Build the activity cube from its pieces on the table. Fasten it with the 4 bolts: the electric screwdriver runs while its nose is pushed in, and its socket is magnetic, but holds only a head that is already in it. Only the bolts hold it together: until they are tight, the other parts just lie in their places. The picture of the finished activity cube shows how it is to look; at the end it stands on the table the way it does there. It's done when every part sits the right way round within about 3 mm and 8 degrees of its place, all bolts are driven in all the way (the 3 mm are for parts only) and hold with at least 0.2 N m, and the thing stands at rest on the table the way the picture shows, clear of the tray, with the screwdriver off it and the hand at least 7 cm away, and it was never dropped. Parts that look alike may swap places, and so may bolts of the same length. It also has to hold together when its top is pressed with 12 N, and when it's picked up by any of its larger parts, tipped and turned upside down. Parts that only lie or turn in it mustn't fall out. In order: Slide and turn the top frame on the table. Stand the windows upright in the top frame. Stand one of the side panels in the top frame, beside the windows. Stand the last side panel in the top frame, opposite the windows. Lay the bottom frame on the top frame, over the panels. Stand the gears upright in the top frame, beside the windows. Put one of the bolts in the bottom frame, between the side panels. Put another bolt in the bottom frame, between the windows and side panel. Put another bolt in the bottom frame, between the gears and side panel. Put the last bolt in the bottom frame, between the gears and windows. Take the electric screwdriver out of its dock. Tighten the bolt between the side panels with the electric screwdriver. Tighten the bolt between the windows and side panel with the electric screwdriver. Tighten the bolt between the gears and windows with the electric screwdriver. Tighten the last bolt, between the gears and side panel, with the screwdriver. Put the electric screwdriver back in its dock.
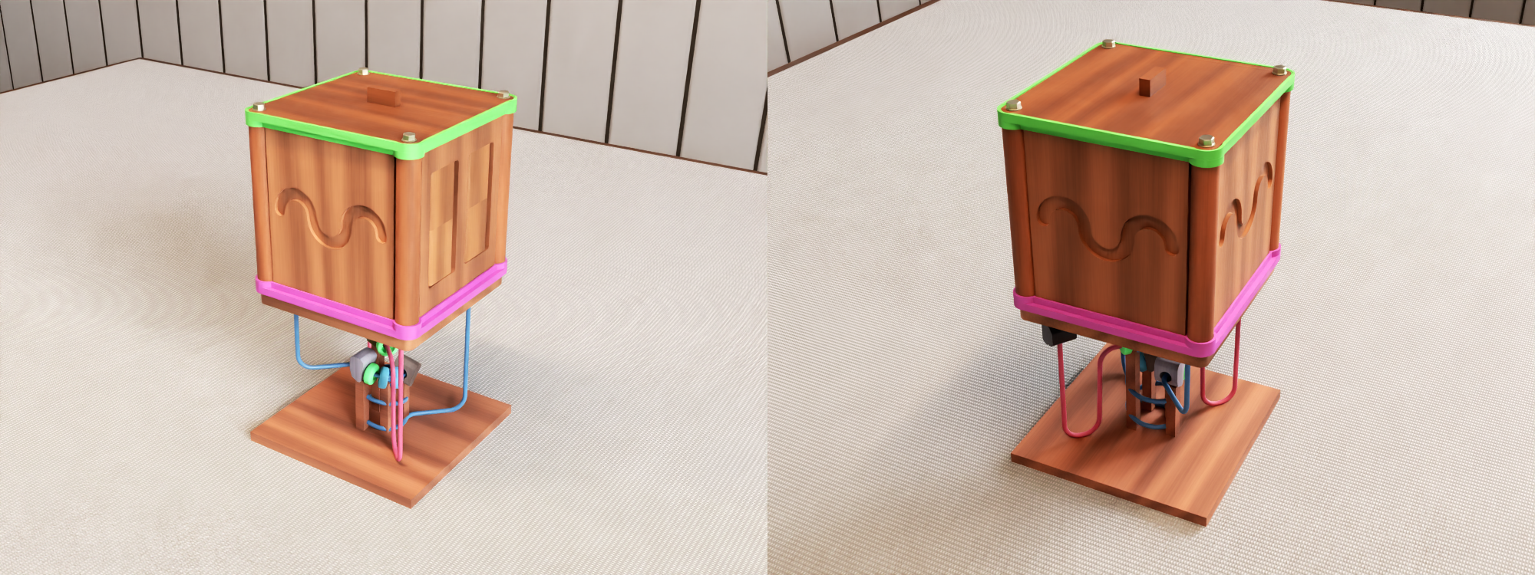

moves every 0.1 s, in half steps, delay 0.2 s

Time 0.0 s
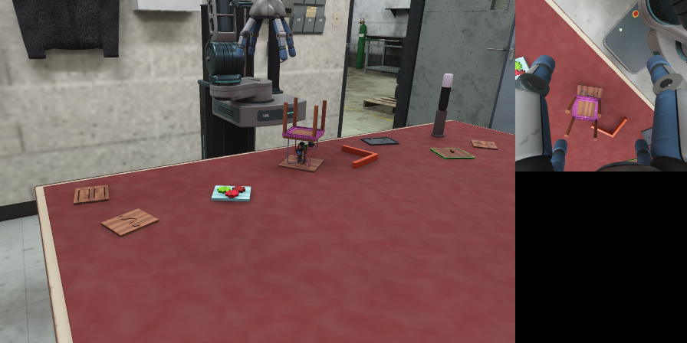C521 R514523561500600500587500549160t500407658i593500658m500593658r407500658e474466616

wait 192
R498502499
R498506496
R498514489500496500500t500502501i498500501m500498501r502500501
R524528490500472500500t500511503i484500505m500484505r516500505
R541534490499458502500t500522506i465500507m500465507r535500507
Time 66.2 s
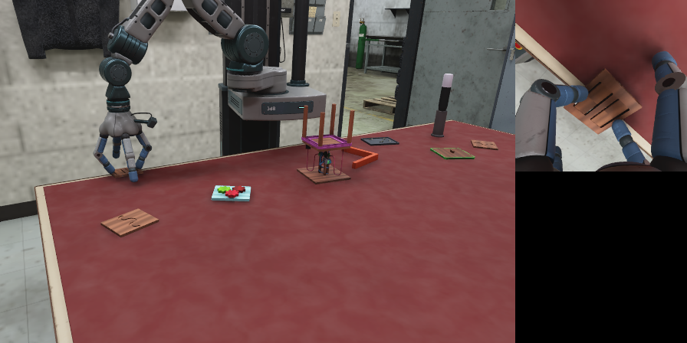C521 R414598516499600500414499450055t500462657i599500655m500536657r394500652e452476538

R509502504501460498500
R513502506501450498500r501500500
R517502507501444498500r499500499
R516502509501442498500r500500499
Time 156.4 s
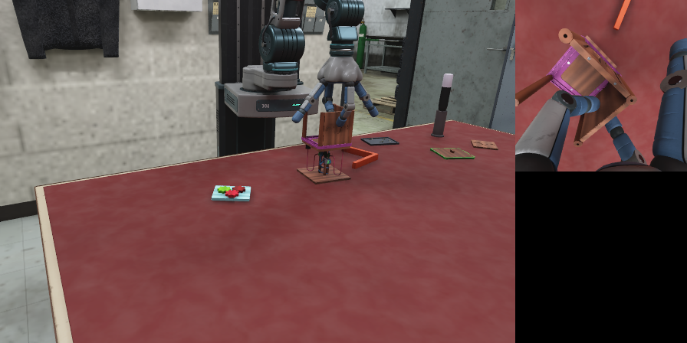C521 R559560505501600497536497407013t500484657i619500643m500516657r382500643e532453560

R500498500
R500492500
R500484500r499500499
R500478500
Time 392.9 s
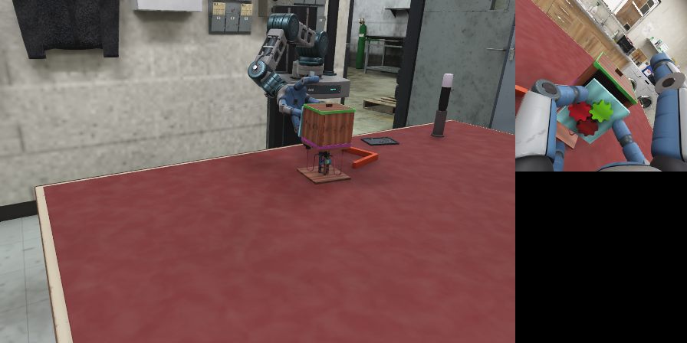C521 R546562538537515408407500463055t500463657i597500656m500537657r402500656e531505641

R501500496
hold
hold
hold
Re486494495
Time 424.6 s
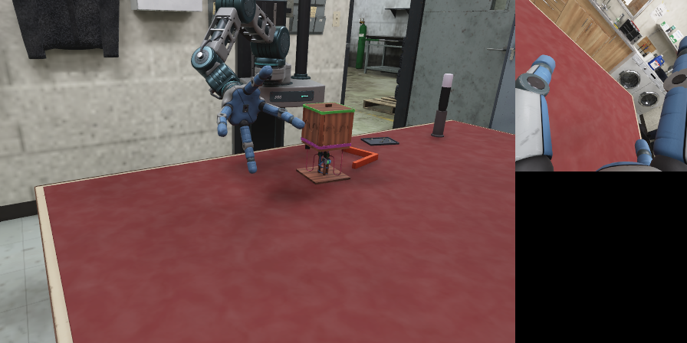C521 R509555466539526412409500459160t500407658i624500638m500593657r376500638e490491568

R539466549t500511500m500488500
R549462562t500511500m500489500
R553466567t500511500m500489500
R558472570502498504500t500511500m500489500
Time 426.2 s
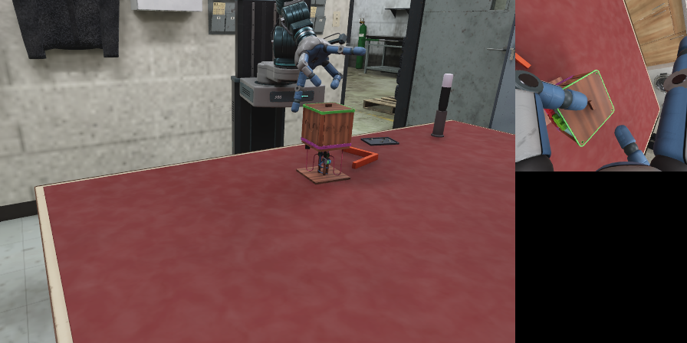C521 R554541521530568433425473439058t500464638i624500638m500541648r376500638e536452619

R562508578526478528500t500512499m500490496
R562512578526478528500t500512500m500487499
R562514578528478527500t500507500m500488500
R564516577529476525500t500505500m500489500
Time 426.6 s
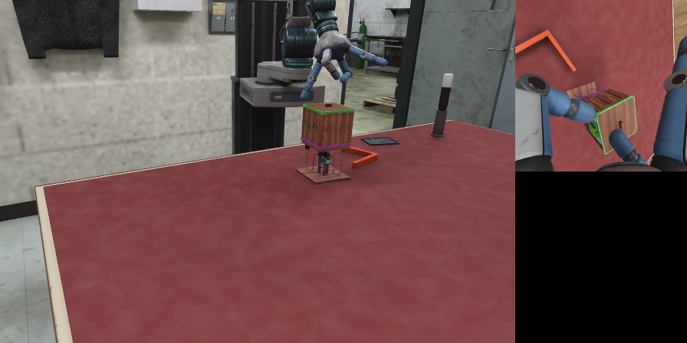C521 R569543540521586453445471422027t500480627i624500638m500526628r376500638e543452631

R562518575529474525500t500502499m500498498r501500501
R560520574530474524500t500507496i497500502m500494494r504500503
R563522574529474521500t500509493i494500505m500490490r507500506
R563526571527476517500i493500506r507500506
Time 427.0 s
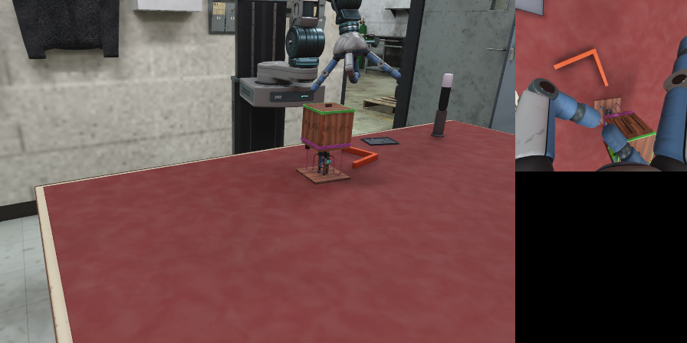C521 R582547557511596474465480409010t500486627i624500638m500515627r376500639e549452633

R560530567524480514500t500496504i503500497m500502505r496500497
R559536566518484510500
R559542566514488505500
R555544568510494502500
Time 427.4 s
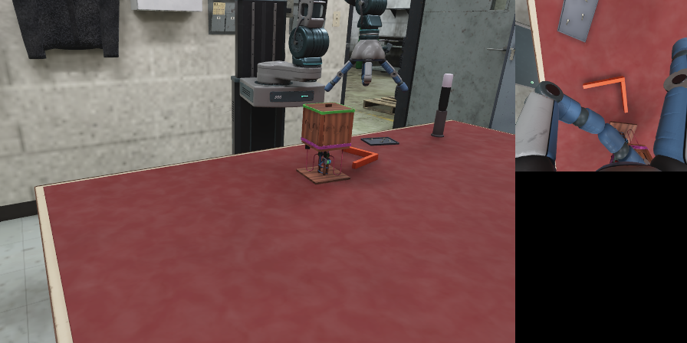C521 R596553572502600494482494402001t500490625i620500641m500510623r380500642e558452628

R552546566504498501500
R546554564
R542560562500498500500
R538562551
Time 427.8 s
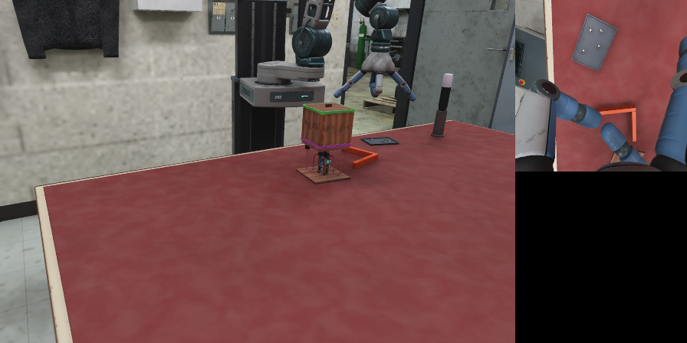C521 R608563586500600500486500401006t500487627i624500638m500513627r376500638e567453627

R533560540
R522548528
R511532515
R504514508
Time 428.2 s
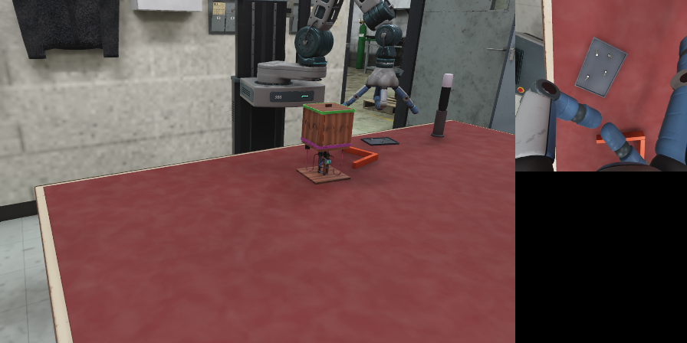C521 R615576597499600500487500401006t500487627i624500638m500513627r376500638e578456626

R500504503
hold
hold
hold
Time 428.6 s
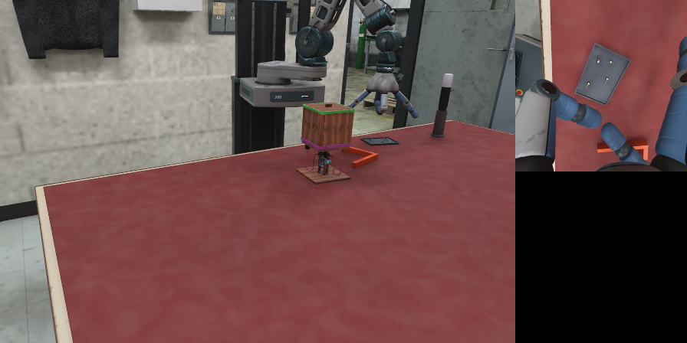C521 R616579598500600500487500401006t500487627i624500638m500513627r376500638e581457625

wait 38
R500500500500502500500
R502498501500508500500
R504498501500516500500
R508496503500528500500
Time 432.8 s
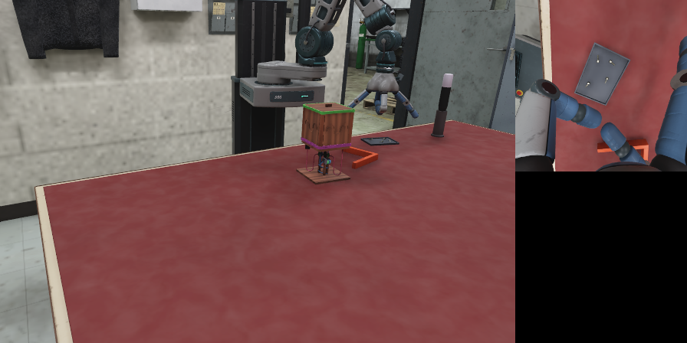C521 R616579598500600500485500401006t500487627i624500638m500513627r376500638e581457625

R512498504500538500500
R515502506500546500500
R519506508500552500500
R522514511498554499500
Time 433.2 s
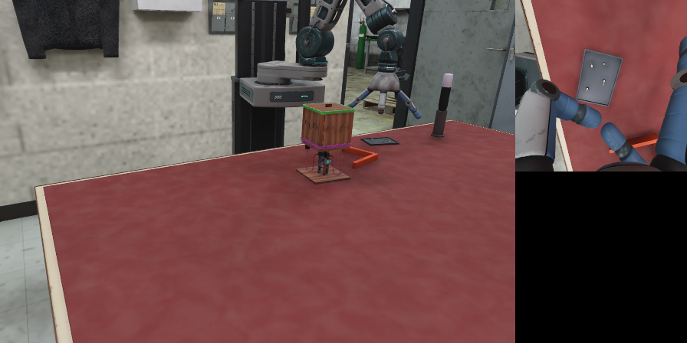C521 R618579599500600500467500406006t500487627i624500638m500513627r376500638e582457626

R522522511498554499500
R525530510500554500500
R524538512500554500500
R522544511498554499500
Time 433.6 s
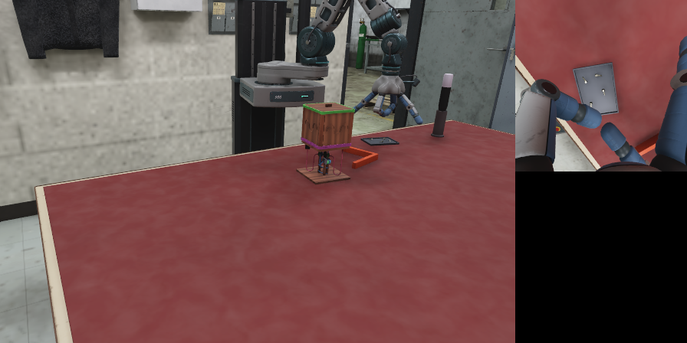C521 R623583601500600499429499429007t500487627i624500638m500513627r376500638e587459627

R519546511498552499500
R517546507500548500500
R515542506501542498500
R510530502500530497500
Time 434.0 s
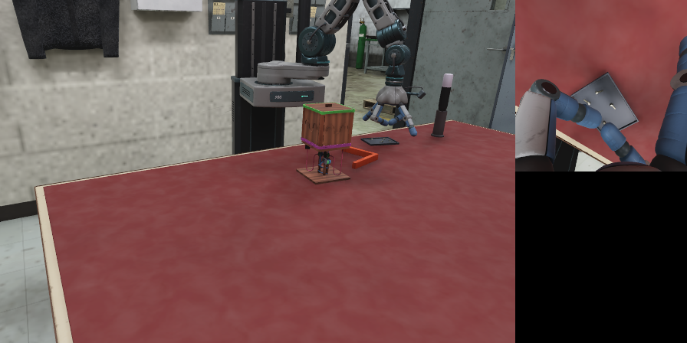C521 R627591603500600499409499458007t500487627i624500638m500513627r376500638e596465626

R506518502498518499500
R502508501
hold
hold
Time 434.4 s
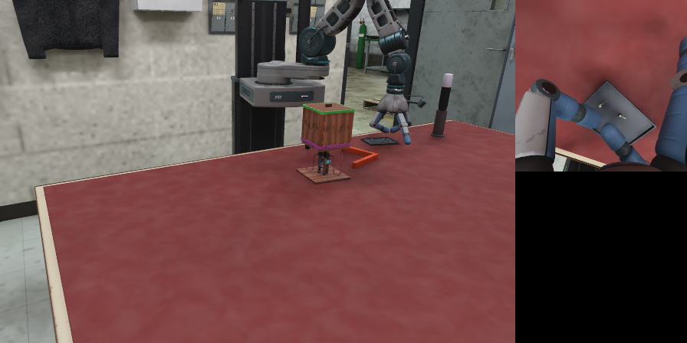C521 R630598604500600499402500482007t500487627i624500638m500513627r376500638e601470624

hold
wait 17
R501502498
R501508496500502500500
R503516492500504500500
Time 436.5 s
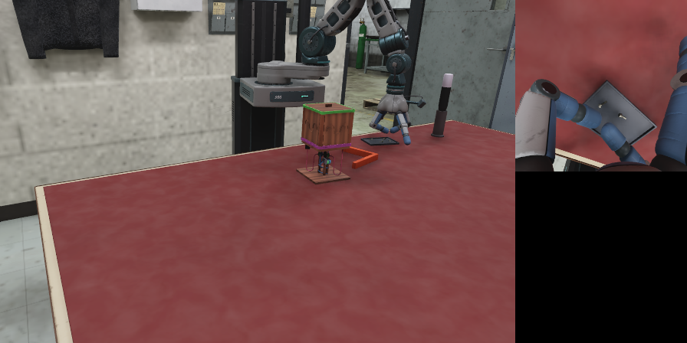C521 R630598604500600499402500481007t500487627i624500638m500513627r376500638e602470624

R505524489500506500500
R505528489500510500500
R501524491500518500500
R501518496500524500500
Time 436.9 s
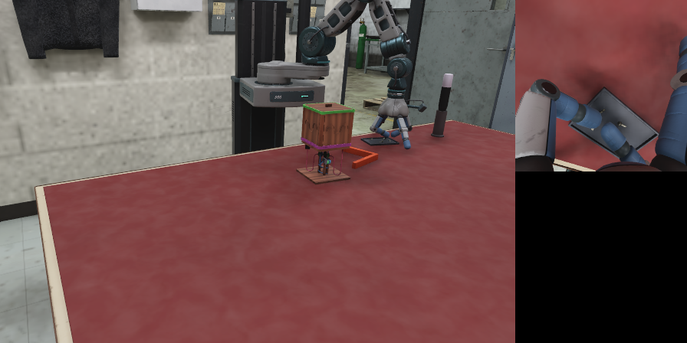C521 R631602602500600499401500485007t500487627i624500638m500513627r376500638e603472622

R500516500500528500500
R499518502498528499500i501500499
R499518502498524499500i501500500r503500503
R497518500500520500500i498500502r505500505
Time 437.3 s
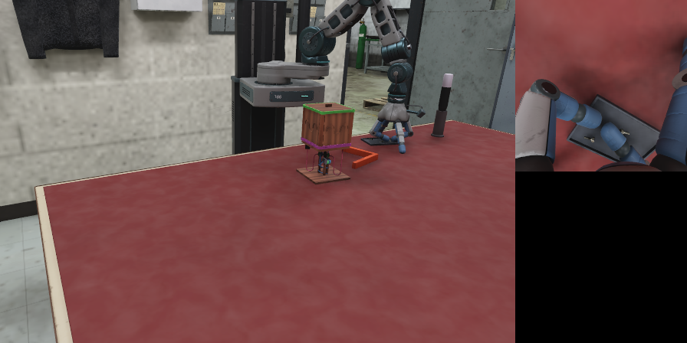C521 R631606601500600500400500501006t500487627i627500635m500513627r372500635e605476620

Rt500499501i497500503r507500506
Ri494500506r508500507
Rt500498502i494500506r508500507
Ri493500507r509500509
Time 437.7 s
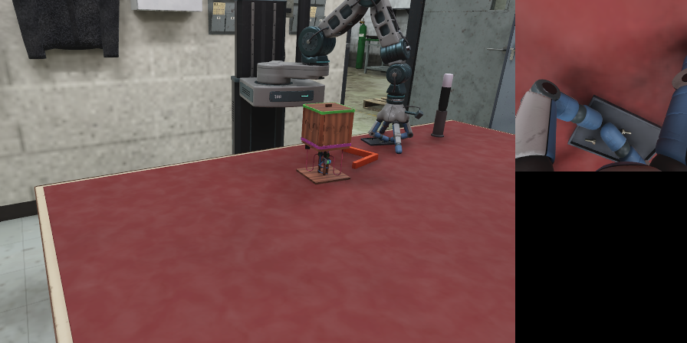C521 R630606601501600500400500508005t500488626i630500632m500513626r370500632e605476620

Ri492500508r510500509
R503514500t500497503i491500509m500501502r511500510
R506514499i490500510
Rt500503502i491500509m500496501r508500508
Rt500504501i493500507r506500506
Rt500504501i495500505m500496501r506500506
R504514501m500498501r506500506
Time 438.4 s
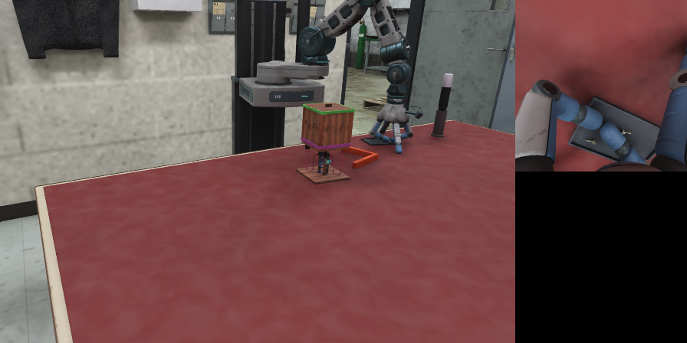C521 R631606601501600500400501508004t500489627i629500633m500512627r371500632e605476620

Rt500500501i494500506m500500501r507500507
hold
hold
Rr508500508
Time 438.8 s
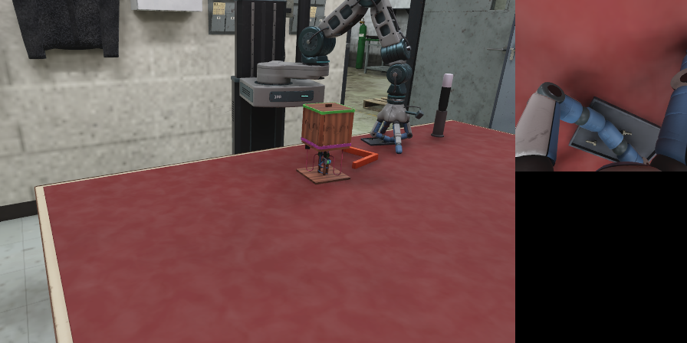C521 R631606601500600500400500509000t500493627i630500632m500508626r370500632e606476620

hold
Rm500499500
Rt500501499m500498498
hold
Rm500498499
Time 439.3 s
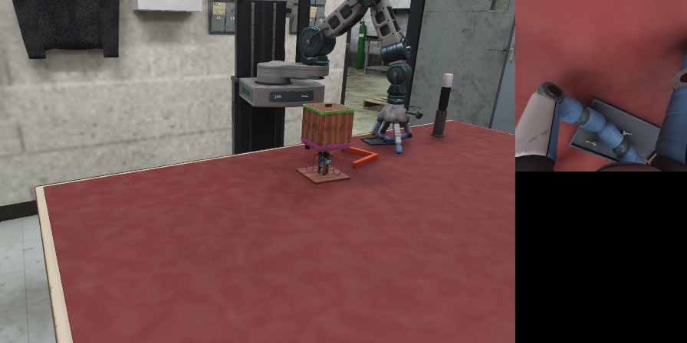C521 R631606601500600500400500509000t500493626i630500632m500508626r370500632e606476620

Rm500498499
R503510500t500501499
R503506500
R504498501m500498498
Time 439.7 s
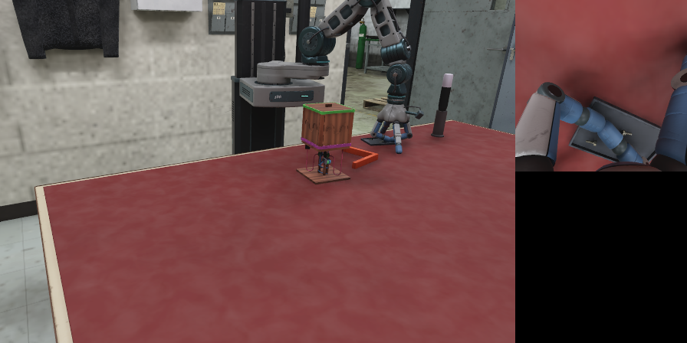C521 R631606601500600500400500509000t500493626i630500632m500507626r370500631e606476620

R503492500
R502482501i494500506
R499474502i494500506r506500506
R499472502i494500506r507500506
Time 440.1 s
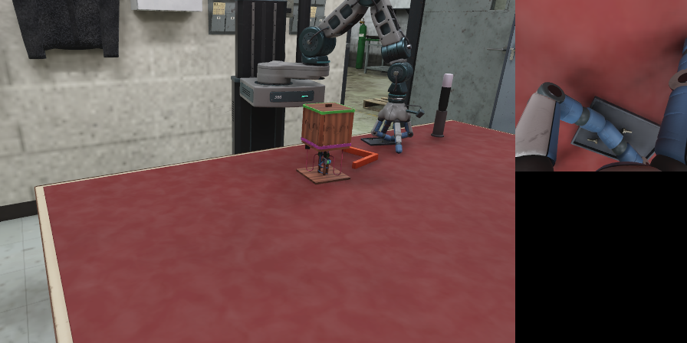C521 R631605601500600500401500511000t500493626i626500636m500507626r374500636e605476621

R497478500i493500506r507500506
R497486500i493500506r507500505
Ri493500505r507500505
Ri493500505r507500505
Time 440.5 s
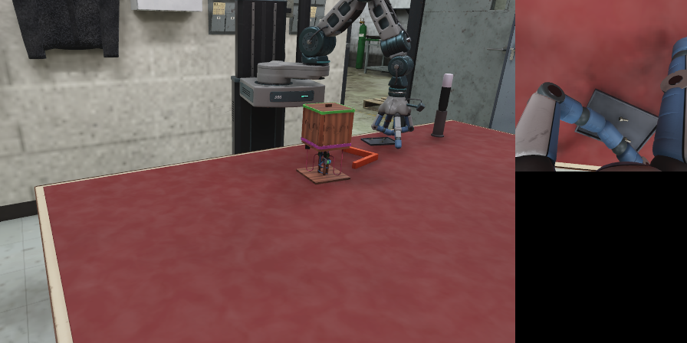C521 R631599601500600500401500512000t500493626i618500643m500507626r382500643e603472623

Ri493500505r507500505
Ri493500505r507500505
Ri493500504r507500504
Ri497500502r507500504
